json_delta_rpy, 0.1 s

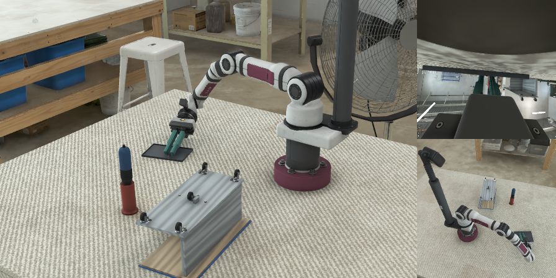R 106 -438 18, 88 25 -39, -27 96 0, 12. Camera 1475 824 887, -71 -57 -41, -61 79 -3

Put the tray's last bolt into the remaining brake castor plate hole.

{"arm": {"position": {"x": 0.0, "y": 0.2, "z": -0.5}}}
